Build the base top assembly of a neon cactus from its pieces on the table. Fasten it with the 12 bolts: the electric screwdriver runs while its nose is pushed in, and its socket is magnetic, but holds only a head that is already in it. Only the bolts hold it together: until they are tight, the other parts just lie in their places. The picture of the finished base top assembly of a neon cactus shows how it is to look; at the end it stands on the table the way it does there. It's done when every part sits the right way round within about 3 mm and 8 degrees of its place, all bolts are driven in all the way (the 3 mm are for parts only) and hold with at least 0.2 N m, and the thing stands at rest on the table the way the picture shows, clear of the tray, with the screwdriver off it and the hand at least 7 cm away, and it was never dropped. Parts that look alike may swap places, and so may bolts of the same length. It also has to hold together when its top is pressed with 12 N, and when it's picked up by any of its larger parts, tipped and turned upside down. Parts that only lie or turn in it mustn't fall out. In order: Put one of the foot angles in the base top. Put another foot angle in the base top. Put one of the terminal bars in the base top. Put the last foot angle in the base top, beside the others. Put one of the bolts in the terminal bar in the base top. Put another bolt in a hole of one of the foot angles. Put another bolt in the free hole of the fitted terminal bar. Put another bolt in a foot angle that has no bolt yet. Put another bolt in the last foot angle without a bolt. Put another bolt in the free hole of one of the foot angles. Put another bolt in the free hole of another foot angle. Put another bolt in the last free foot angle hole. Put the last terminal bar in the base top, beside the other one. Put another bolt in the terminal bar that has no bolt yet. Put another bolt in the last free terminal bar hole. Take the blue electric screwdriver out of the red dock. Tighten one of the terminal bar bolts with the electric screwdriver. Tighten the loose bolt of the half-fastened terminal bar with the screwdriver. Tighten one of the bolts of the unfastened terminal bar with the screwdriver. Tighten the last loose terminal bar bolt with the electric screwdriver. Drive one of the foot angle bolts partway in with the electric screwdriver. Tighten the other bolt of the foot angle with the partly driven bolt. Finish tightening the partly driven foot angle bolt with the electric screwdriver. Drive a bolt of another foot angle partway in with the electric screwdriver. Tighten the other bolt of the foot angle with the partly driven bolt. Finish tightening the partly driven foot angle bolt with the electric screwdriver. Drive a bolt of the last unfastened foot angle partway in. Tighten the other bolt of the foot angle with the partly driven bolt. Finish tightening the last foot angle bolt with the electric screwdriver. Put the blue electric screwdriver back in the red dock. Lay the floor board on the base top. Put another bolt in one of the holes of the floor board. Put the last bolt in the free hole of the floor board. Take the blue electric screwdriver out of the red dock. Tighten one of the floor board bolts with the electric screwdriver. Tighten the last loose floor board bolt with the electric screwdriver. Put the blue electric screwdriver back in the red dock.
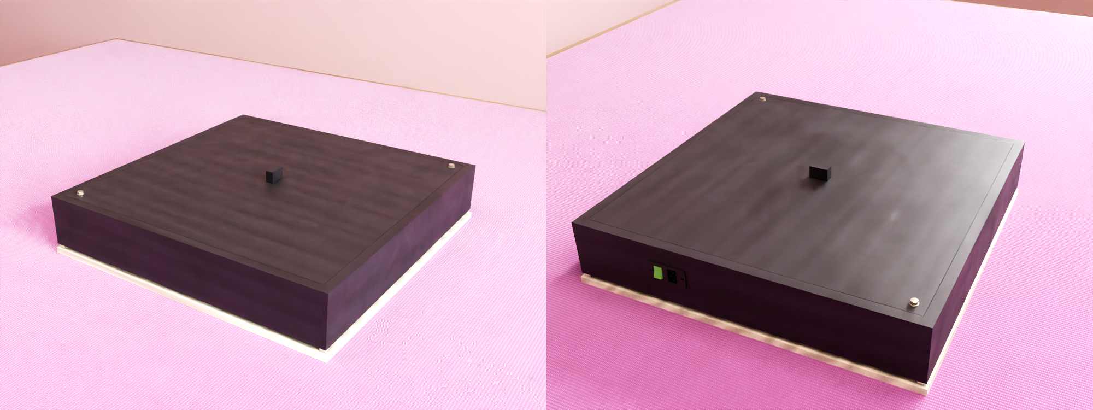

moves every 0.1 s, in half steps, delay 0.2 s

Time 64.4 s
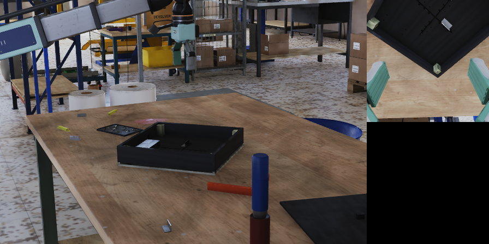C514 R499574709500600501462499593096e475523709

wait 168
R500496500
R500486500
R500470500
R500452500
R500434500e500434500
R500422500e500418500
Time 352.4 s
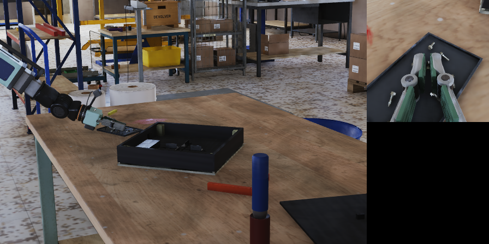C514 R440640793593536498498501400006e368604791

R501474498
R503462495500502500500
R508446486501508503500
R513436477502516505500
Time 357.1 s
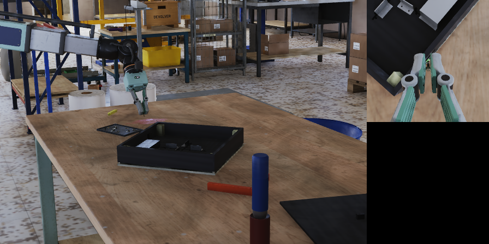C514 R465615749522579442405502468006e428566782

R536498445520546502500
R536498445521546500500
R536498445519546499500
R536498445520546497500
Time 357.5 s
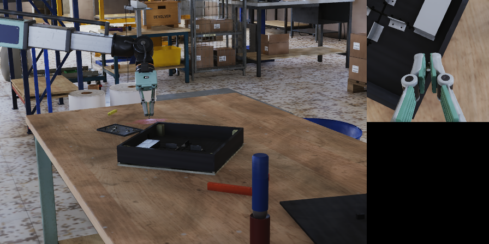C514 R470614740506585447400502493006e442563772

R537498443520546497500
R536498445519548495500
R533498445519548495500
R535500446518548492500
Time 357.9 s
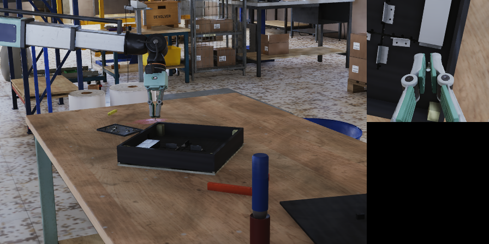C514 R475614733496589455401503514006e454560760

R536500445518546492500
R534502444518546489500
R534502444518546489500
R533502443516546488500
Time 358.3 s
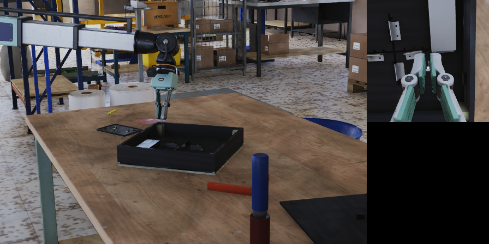C514 R481614723488594468409503542006e463558747

R534502444516546488500
R534502444515548486500
R535504446513548485500
R535504446513548485500
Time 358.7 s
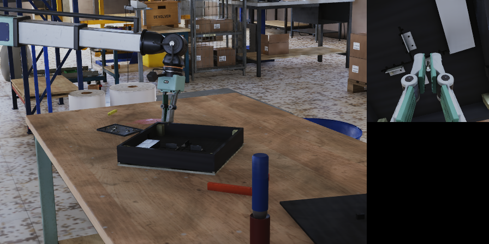C514 R486614714487597479422503563006e469557733

R535506446512546484500
R537508443510546483500
R537508443510546483500
R540510442508546482500
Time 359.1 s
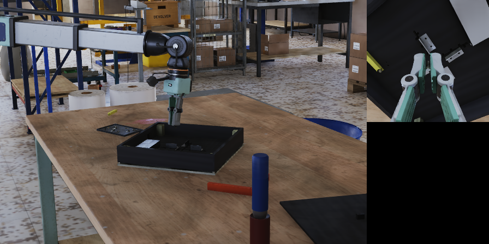C514 R491615706491599489441503581006e473556721

R539510444508546482500
R539512444506546481500
R537514443505546480500
R537516443503548479500
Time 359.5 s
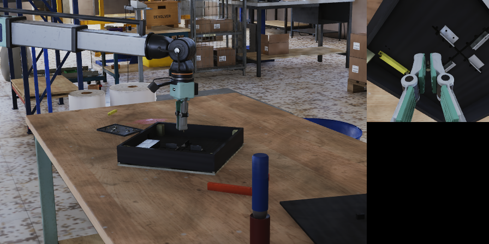C514 R497616697498600495463504593006e475557710

R538518446503548479500
R539522444502548480500
R539526444500546479500
R535536446499544481500
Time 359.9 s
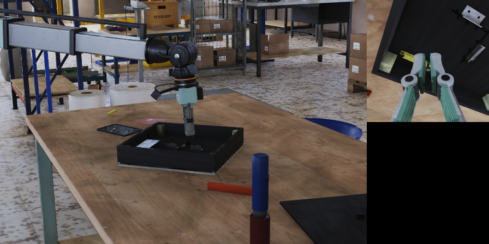C514 R503618689508600497487504599006e476559701

R530544451498538483500
R522548462498528487500
R513548477
R506542490498508495500
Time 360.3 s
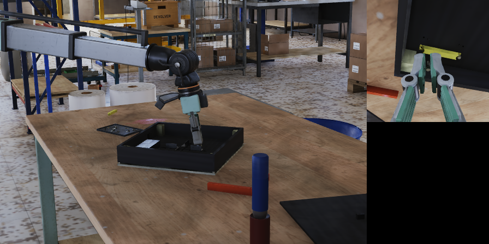C514 R508622682516599495509504600006e477564695

R501534498
R500522500
R501514503500500500500
hold
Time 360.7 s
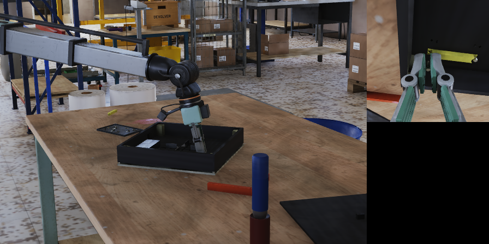C514 R510630678520598492519504598006e476571693

R502506501
hold
hold
hold
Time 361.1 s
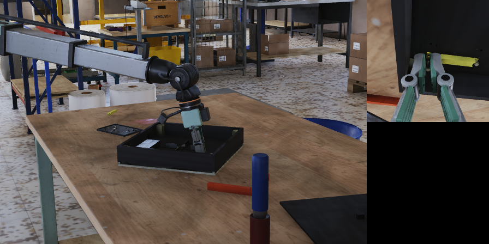C514 R510632678520598492519504598006e477572693

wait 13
R498506499504500500500
R498514499512500500500
R498514499
hold
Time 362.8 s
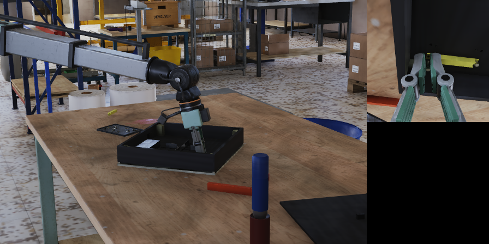C514 R510632678520598492519504598006e477573693

hold
hold
R500502500
hold
hold
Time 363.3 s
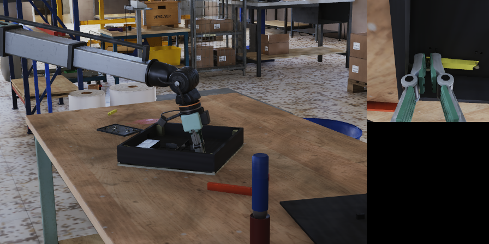C514 R510634678520598497519499598006e477574691

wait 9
R500500500502500497500
R500500500503500495500
hold
hold
hold
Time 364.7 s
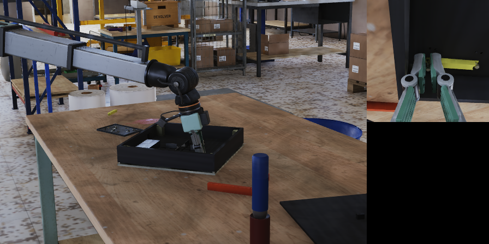C514 R510634678521598498519498598006e476574690

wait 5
R500502500
hold
R500504500
R500504500
R500504500
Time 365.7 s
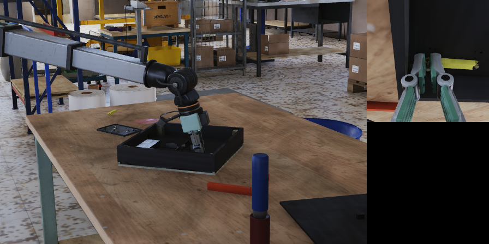C514 R510634678522598498519497598006e475575690

R500504500
R500504500
hold
hold
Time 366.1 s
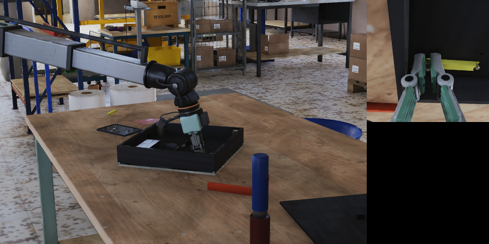C514 R510635678522598498519497598006e475575690

hold
R500500500
hold
hold
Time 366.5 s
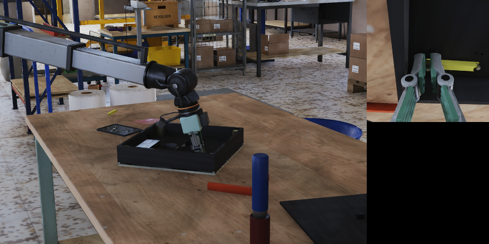C514 R510635678522597498519497598006e475575690

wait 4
R500498500
hold
R503496499498500503500
hold
hold
hold
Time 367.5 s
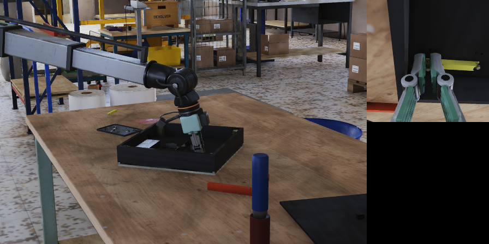C514 R510635678522598498519498598006e475575690

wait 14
R497500501
hold
hold
hold
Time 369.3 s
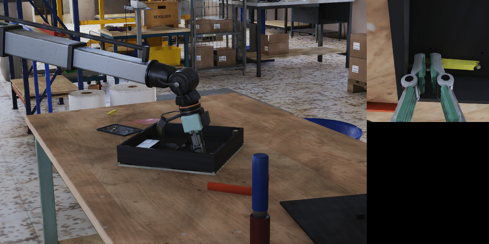C514 R510634678521598498519498598006e476575690

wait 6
R500502500
hold
R500504500
hold
R500504500
hold
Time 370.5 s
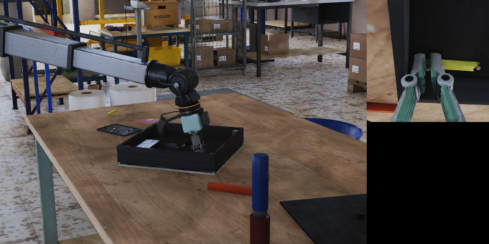C514 R510634678521598498519498598006e476575690

R500504500
hold
R500500500
hold
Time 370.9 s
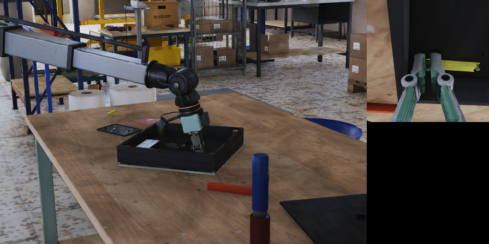C514 R510635678521598498519498598006e476575690

hold
hold
hold
hold
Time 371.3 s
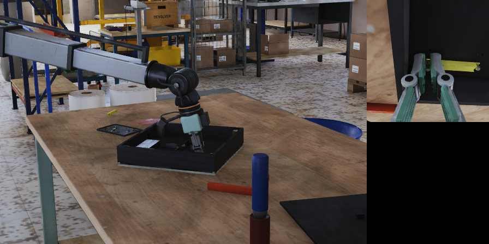C514 R510635678521598498519498598006e476575690

hold
R500498500
R503498499
R503496499
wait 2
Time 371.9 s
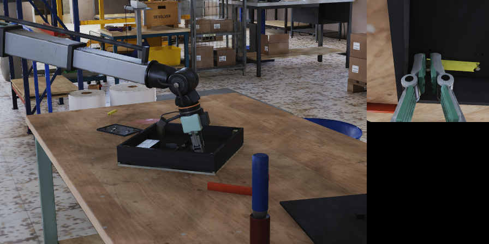C514 R510635678521598498519498598006e476575690

hold
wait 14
R500500500499498497500
R500500500498498492500
R500500500499500490500
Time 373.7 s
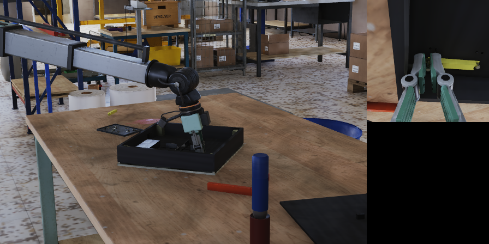C514 R510634678521598498519498598006e476575690

hold
hold
hold
hold
